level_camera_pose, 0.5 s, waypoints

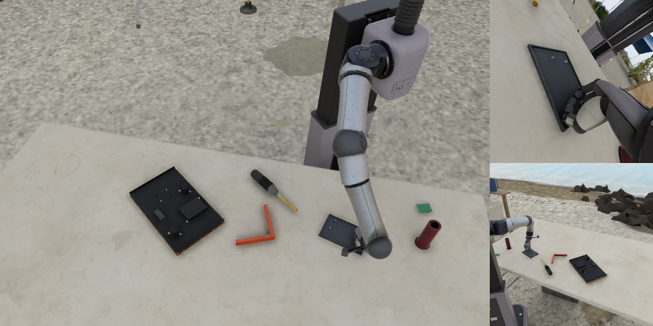R 353 1125 613, 0 100 1, 8 -1 100, 0, tips 15 35 90, 16 45 91, 6 38 53, -8 36 47. Base. Camera 1125, -1 76 65, 100 1 0
R588781403500600501508499600000t500500500i500500500m500500500r500500500 B500500500

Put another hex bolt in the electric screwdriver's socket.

R588780403t500501499i500497499m500500501r500500501
